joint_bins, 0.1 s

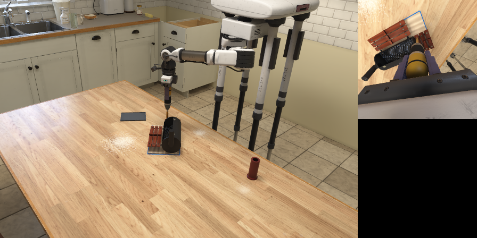R joints -51 104 89 121 77 84 -14, 646 -72 218, 0 0 -100, -82 -58 0, 36. Torso joints 664. Base. Camera 1571 998 891, -60 -63 -50, -74 67 4

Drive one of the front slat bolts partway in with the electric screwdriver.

128 128 128 128 128 128 128 0 128 128 128 128
